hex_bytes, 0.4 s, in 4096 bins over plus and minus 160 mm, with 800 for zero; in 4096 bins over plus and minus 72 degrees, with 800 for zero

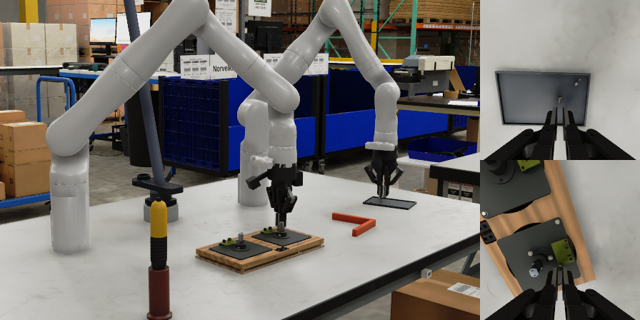R 109 450 1646, 0 100 0, -41 0 91, 6. L 467 473 2082, 0 100 0, -88 0 48, 8. Camera 1275, 0 18 98, 100 -1 0

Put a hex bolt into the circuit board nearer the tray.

7FF8007DA800800800FFF80F7F78337FE80082CE4F
